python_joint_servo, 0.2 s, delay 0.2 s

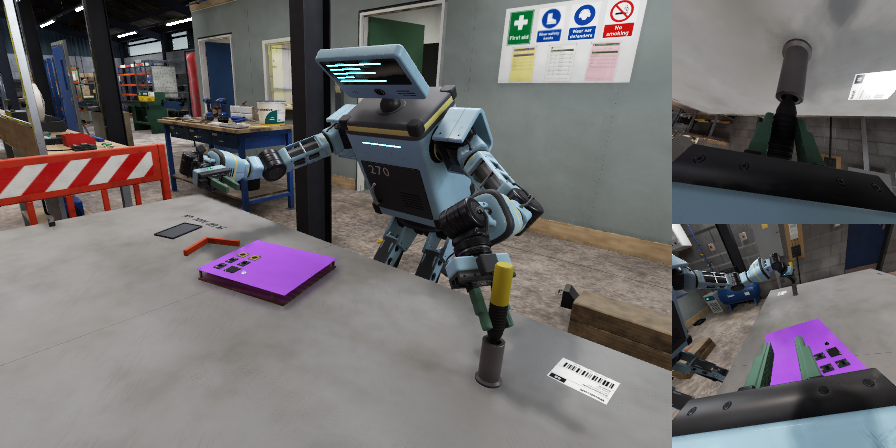R joints 94 26 -28 43 -65 101 -80, 639 -211 224, -12 96 -24, 99 12 0, 30. L joints 76 53 -30 73 19 -78 59, 630 648 125, 40 61 -69, -84 55 0, 30. Torso joints 370. Base. Camera 1274 894 523, -67 -67 -32, -71 70 0
right.servo_j([1.648, 0.450, -0.485, 0.752, -1.135, 1.765, -1.399])
right.gripper.move(0.030)
left.servo_j([1.335, 0.932, -0.521, 1.274, 0.340, -1.363, 1.034])
left.gripper.move(0.030)
torso.move(0.370)
base.move(0.000, 0.000, 0.000)

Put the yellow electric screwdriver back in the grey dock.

right.servo_j([1.646, 0.451, -0.484, 0.753, -1.134, 1.765, -1.399])
left.servo_j([1.327, 0.930, -0.521, 1.271, 0.335, -1.355, 1.039])
left.gripper.move(0.000)
